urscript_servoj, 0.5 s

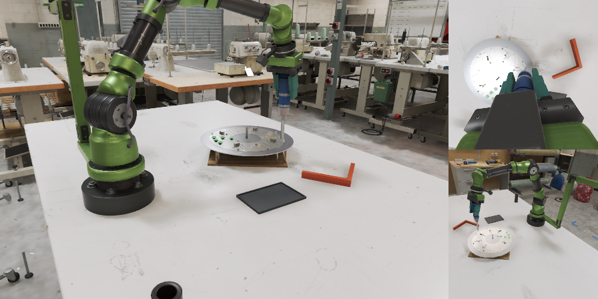R joints -23 30 -39 81 8 74 -60, 521 -13 213, 26 8 -96, 30 -95 0, 37. Camera -172 -743 401, 51 79 -35, 84 -54 1
servoj([-0.3985, 0.5289, -0.6850, 1.4068, 0.1467, 1.2996, -1.0399])
rq_move(155)

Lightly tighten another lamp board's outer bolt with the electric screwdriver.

servoj([-0.3634, 0.5941, -0.6655, 1.3114, 0.1592, 1.3332, -1.0379])
rq_move(254)
